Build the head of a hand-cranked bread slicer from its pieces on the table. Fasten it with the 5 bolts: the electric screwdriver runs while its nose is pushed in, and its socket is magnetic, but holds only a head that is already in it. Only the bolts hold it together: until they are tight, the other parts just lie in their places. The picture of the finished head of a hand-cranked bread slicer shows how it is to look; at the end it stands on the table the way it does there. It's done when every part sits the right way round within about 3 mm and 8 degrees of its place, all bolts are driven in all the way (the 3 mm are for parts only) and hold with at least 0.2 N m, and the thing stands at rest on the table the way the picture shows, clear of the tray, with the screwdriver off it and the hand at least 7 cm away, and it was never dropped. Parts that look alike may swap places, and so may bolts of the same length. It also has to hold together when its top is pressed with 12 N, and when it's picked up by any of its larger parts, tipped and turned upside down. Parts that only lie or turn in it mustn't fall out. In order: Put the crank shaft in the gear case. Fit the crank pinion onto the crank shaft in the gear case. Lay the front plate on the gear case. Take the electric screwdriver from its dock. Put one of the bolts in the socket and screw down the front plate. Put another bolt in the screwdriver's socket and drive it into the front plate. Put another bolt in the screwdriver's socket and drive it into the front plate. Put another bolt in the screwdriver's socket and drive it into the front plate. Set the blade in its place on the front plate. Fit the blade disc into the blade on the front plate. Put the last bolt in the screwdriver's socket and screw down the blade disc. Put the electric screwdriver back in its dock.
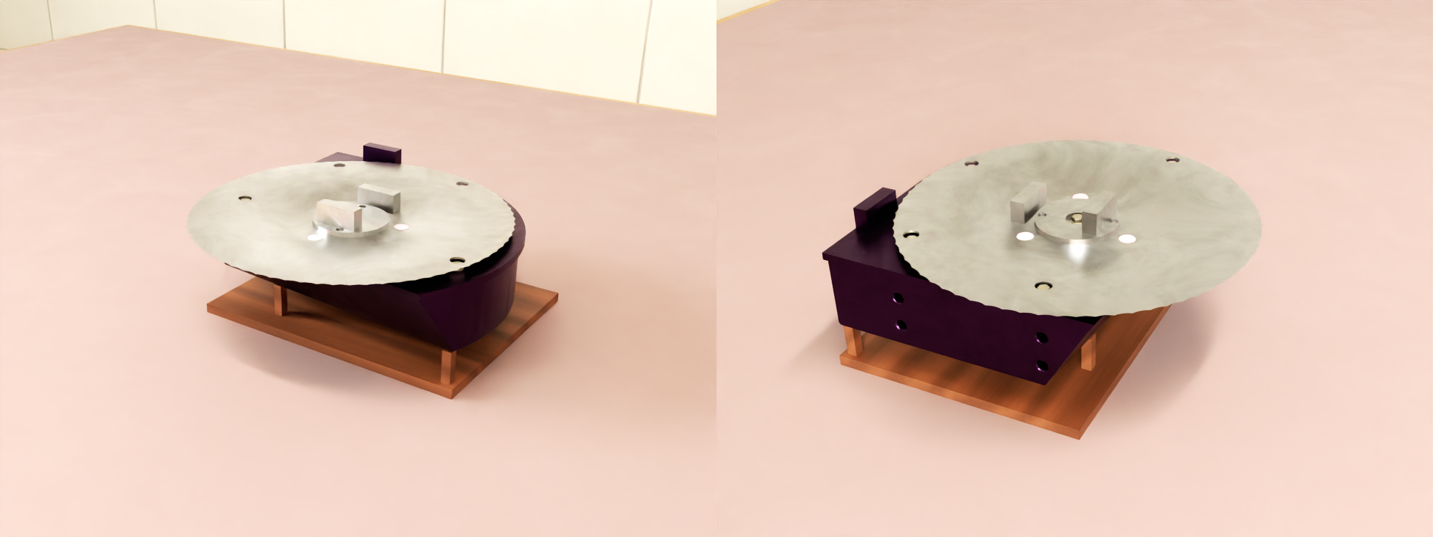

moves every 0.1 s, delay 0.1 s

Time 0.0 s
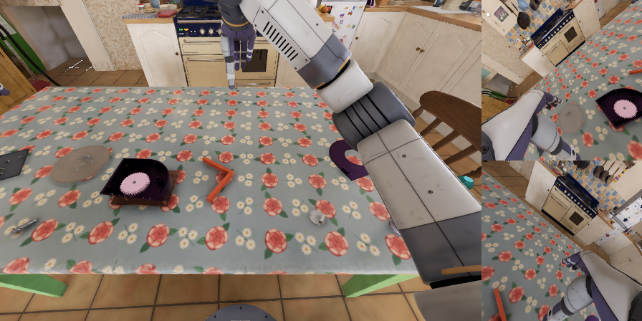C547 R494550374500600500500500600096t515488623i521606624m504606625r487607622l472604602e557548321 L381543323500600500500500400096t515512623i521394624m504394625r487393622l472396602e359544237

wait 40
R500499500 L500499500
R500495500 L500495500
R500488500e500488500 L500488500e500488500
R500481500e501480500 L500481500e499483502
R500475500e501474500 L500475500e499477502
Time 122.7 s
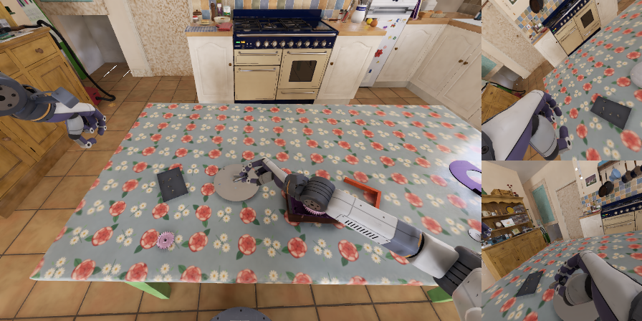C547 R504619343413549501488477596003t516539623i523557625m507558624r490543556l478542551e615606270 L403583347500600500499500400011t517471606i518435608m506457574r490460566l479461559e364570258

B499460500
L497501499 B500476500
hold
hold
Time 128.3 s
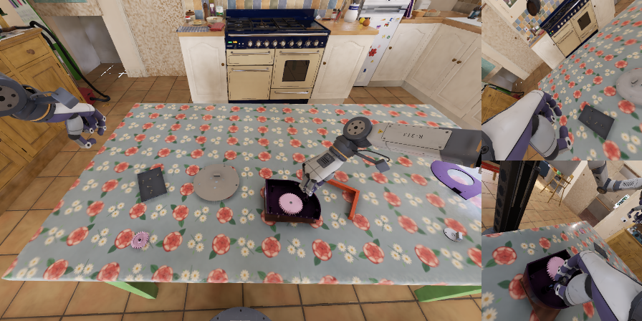C547 R558628337495600498409495459003t516540623i523557625m506558624r490543556l478542551e622549290 L403583346499600500499500400011t517471606i518435608m506457574r490460566l479461559e364570258

R500500500
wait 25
Ri499495499
hold
Ri499495498
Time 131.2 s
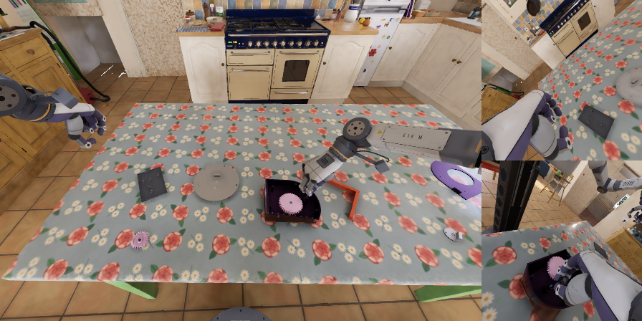C547 R558628337495600498409495459003t516540623i523557625m506558624r490543556l478542551e622550290 L403583346499600500499500400011t517471606i518435608m506457574r490460566l479461559e364570258

hold
Ri499496498
hold
hold
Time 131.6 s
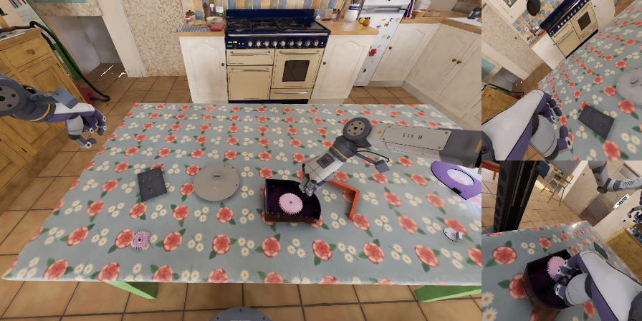C547 R558628337495600498409495459002t515540623i523556625m506557624r490543556l478542551e622550290 L403583346499600500499500400011t517471606i518435608m506457574r490460566l479461559e364570258

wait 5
Rm500494498
hold
hold
Rt500510496
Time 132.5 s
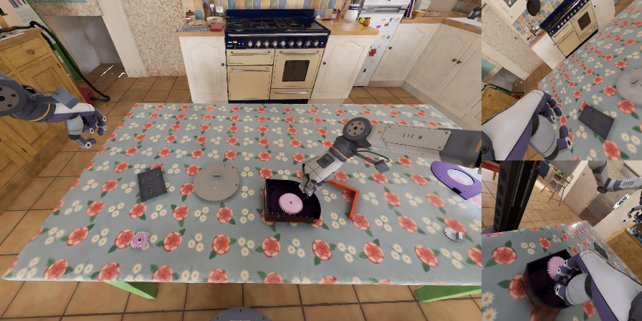C547 R558628337495600498409495459002t515540623i523557625m506558624r490543556l478542551e622550290 L403583346499600500499500400011t517471606i518435608m506457574r490460566l479461559e364570258

Rm500494497
hold
hold
hold
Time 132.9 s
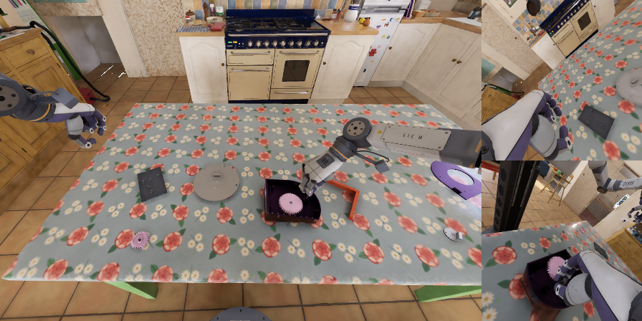C547 R558628337495600498409495459002t515540623i523557625m506558624r490543556l478542551e622550290 L403583346499600500499500400011t517471606i518435608m506457574r490460566l479461559e364570258

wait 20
Rm500493497
hold
hold
Rt500510497
hold
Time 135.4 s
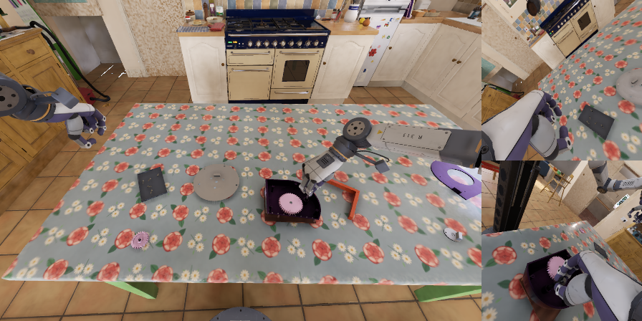C547 R558628337495600498409495459002t516540623i523557625m507558624r490543556l478542551e622550290 L403583346499600500499500400011t517471606i518435608m506457574r490460566l479461559e364570258

hold
hold
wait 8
Ri499497499
Rt501510496
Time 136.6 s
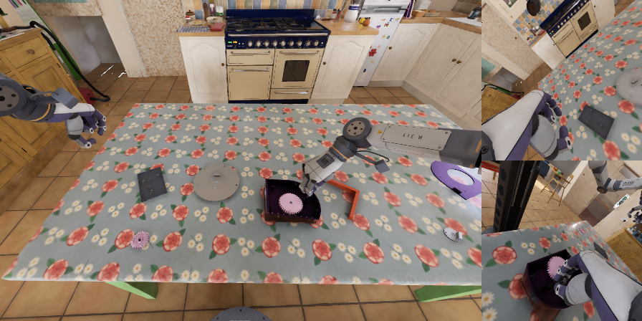C547 R558628337495600498409495459003t516540623i523557625m507558624r490543556l478542551e622550290 L403583346499600500499500400011t517471606i518435608m506457574r490460566l479461559e364570258

hold
Ri499496499
hold
hold
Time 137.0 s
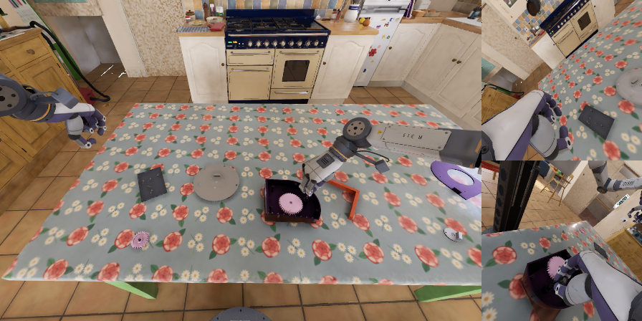C547 R558628337495600498409495459003t516540623i523557625m507558624r490543556l478542551e622550290 L403583346499600500499500400011t517471606i518435608m506457574r490460566l479461559e364570258

hold
Rt499509496
hold
hold
hold
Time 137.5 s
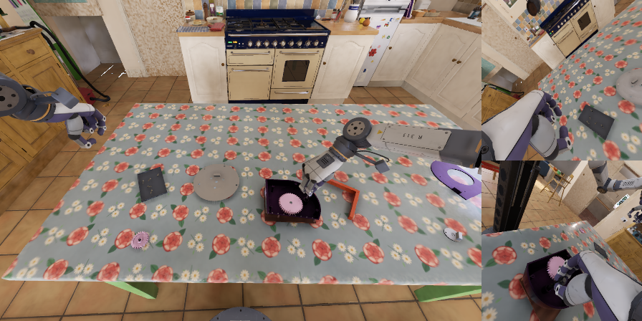C547 R558628337495600498409495459003t516540623i523557625m507557624r490543556l478542551e622550290 L403583346499600500499500400011t517471606i518435608m506457574r490460566l479461559e364570258

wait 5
R500502500501498501500
R501506500502496503500
R501508500503496503500
R500508500502497502500
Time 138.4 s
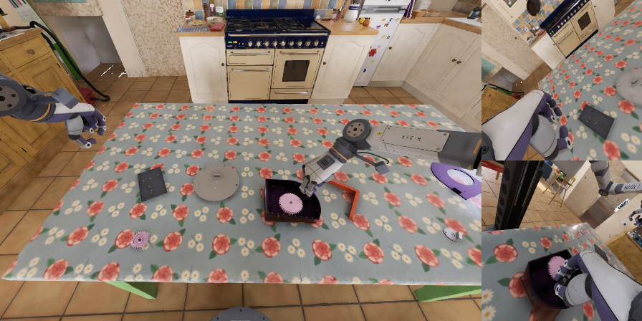C547 R558630337493600500410493456003t516540623i523557625m507557624r490543556l478542551e622551290 L403583346499600500499500400011t517471606i518435608m506457574r490460566l479461559e364570258

R499507500t499510497
R499506500500499501500
R500504500
hold
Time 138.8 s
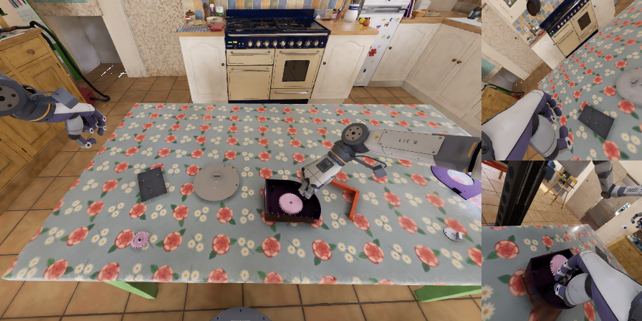C547 R558633337491600501412492454003t516540623i523557625m507557624r490543556l478542551e622553291 L403583346499600500499500400011t517471606i518435608m506457574r490460566l479461559e364570258

Rm499493496
R500500499
hold
R500500500
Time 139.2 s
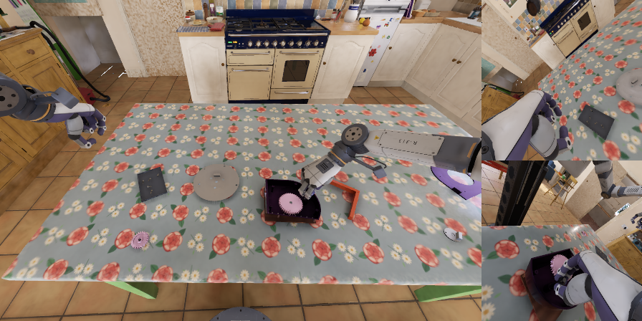C547 R558633337491600501412492454002t516540623i523557625m506557624r490543556l478542551e622553291 L403583346499600500499500400011t517471606i518435608m506457574r490460566l479461559e364570258

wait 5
Rt499507498i500498499m500495498
R500501500t499505498m500496498
R500503500t499503499i500499500m500497499
R500503500t499502499m500498499
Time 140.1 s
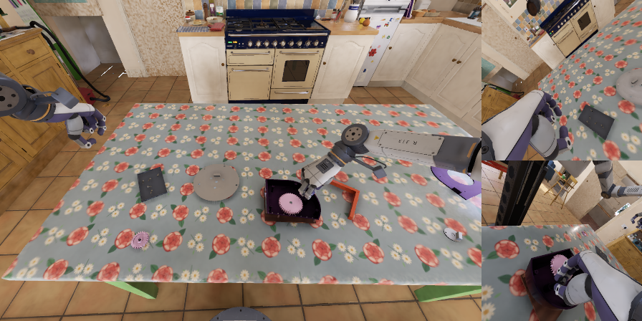C547 R558633337491600501412492454003t516539623i523557625m506557624r490543556l478542551e622553291 L403583346499600500499500400011t517471606i518435608m506457574r490460566l479461559e364570258

R500503500i499500500r500500501l500499501
R500504500t499501500m500499500r500499502l501499502
R500504500
R500505500i500499500m500500501r500499502l501499502
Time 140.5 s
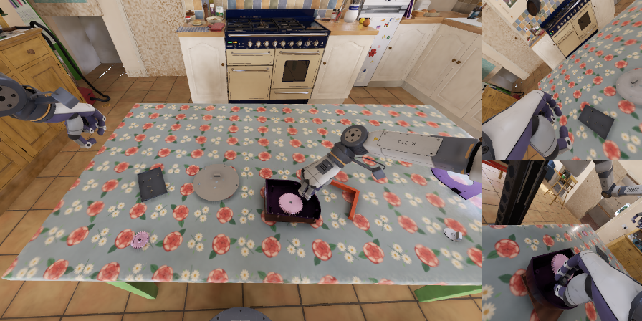C547 R558634338491600501412492454004t515538623i523558625m506557624r490542557l478541552e622553291 L403583346499600500499500400011t517471606i518435608m506457574r490460566l479461559e364570258

R500506501r500500502
R500506501l500500502
R499506500r500500502l500500501
R499506500i500497499m500498499l500500501
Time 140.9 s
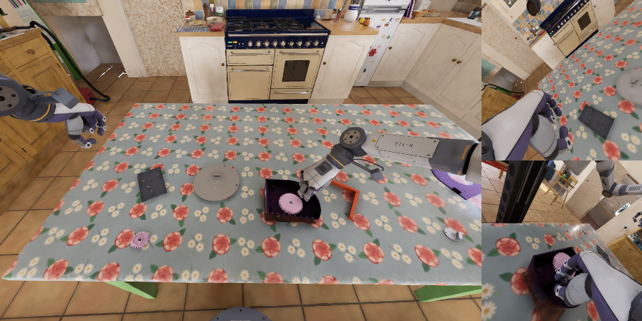C547 R558636338491600501412492454006t514537624i523559626m506558625r490542559l479540554e621554291 L403583346499600500499500400011t517471606i518435608m506457574r490460566l479461559e364570258

R500506500t501503499
R500505501
R500504501
R500504500m500499500
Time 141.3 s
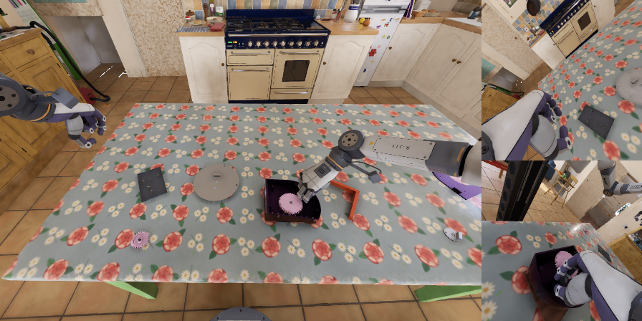C547 R558639338491600501412492454005t515537624i524558626m506557625r490542561l479540555e621556292 L403583346499600500499500400011t517471606i518435608m506457574r490460566l479461559e364570258

Rt500502499i500499499
R501504500t500501500i500499500
Rt500499500i500502500m500502500
Rt500497500i500503500m500504500
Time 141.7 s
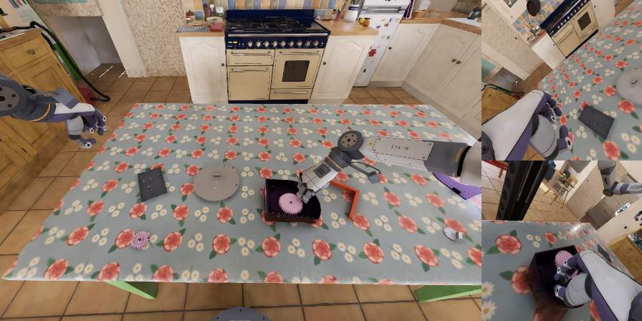C547 R558639338490600501412492454005t515537624i524558625m506556624r490542561l479540555e621556292 L403583346499600500499500400011t517471606i518435608m506457574r490460566l479461559e364570258

hold
hold
Rt500496500i500505500m500507502r500500501l500500501
Rt500496500m500509502r500499503l500499502
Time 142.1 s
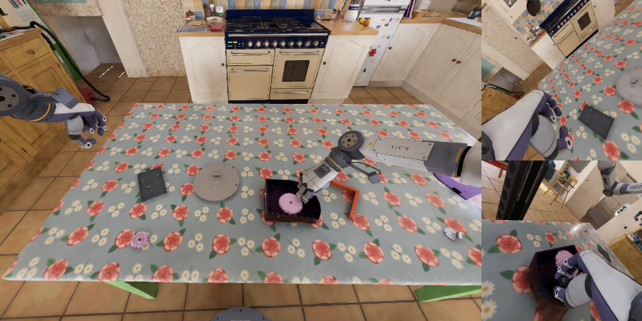C547 R558639338490600501412492454010t515534624i524561625m506557623r490542561l479540555e620556292 L403583346499600500499500400011t517471606i518435608m506457574r490460566l479461559e363570258

Ri500505501m500510503r500498503l500499503
Rt500497500i500501500m500511503r500499503
Rt500496501i500499500m501512504l500500502
Rm501513504r500500502
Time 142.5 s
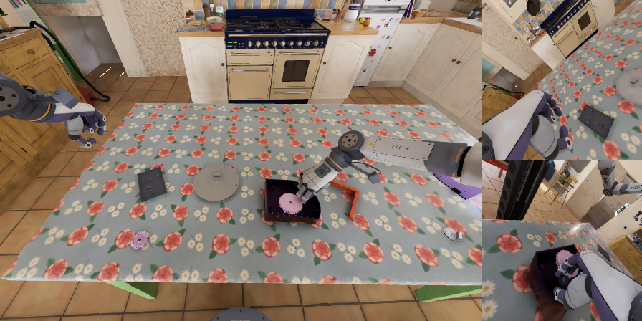C547 R558639338490600501412492454014t515533623i524565625m506559623r490540564l478539558e620556292 L403583346499600500499500400011t517471606i518435608m506457574r490460566l479461559e363570258

Rt501494502m501514505l500500501
Rm501515505
Rt501493502m501516505
Rt500493502m500517505
Rt500492501m500518505
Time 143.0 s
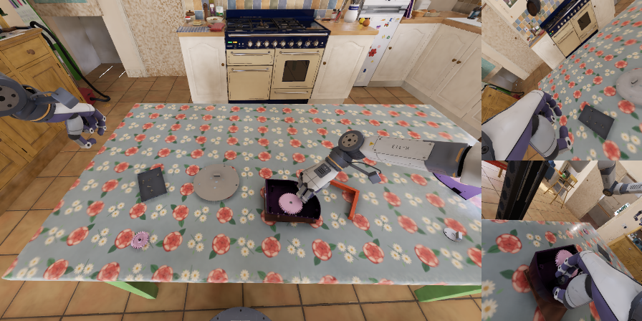C547 R558639338490600501411492454015t515532624i524564625m506560624r490540566l478539559e620556292 L403583346499600500499500400011t517471606i518435608m506457574r490460566l479461559e363570258

Rt500491501i500501500m500519504
R499503498t500490501m500520504
R498502498500500499500t500489501m500520503
R498502498t500489501m501519503
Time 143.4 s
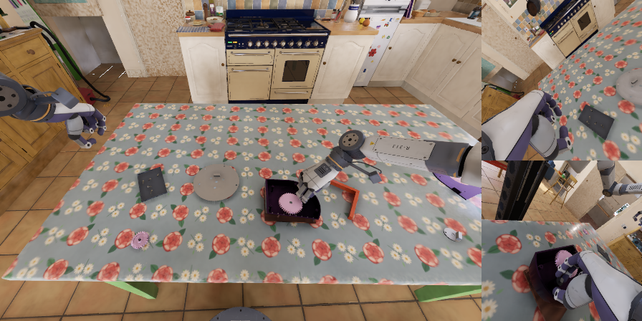C547 R558639338490599501411492454018t515531624i524565625m506564625r490540566l478539559e621556292 L403583346499600500499500400011t517471606i518435608m506457574r490460566l479461559e363570258

R499500498t501489501
R499495498m501518504
R500490498
R502485497t500496501m500508502
